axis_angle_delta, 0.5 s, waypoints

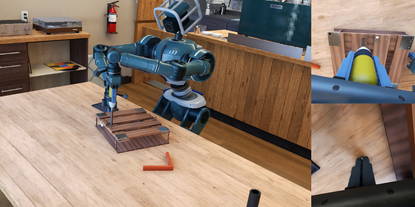R 448 -71 12, 0 0 -100, 35 94 0, 2. L 588 139 225, -1 1 -100, -41 -91 -1, 35. Base. Camera 1506 1363 803, -65 -66 -36, -73 68 8

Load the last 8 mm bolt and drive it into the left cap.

right position: 0.0 0.0 0.0; rotation: 0.65 -0.70 0.29 0.1; gripper: 0.0
left position: 0.0 0.0 -0.5; rotation: 0.92 0.40 0.01 0.5; gripper: 0.0
base: 0.0 0.0 0.0
